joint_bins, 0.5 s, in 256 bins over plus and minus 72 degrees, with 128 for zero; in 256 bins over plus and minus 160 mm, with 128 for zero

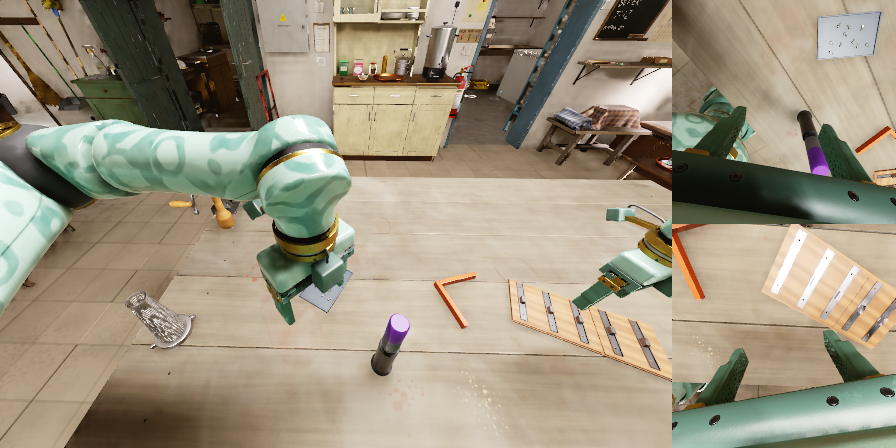R joints 96 89 -90 107 -125 106 -32, 393 -496 953, 0 -1 -100, 28 -96 1, 87. L joints 106 21 -84 123 -118 115 -72, 338 39 1032, 0 1 -100, 68 -73 0, 83. Torso joints 300. Base. Camera 164 2 1341, 73 2 -68, 3 -100 0

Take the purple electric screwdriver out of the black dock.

134 123 138 144 124 148 59 249 131 93 124 99 131 122 113 231 128 128 128 128
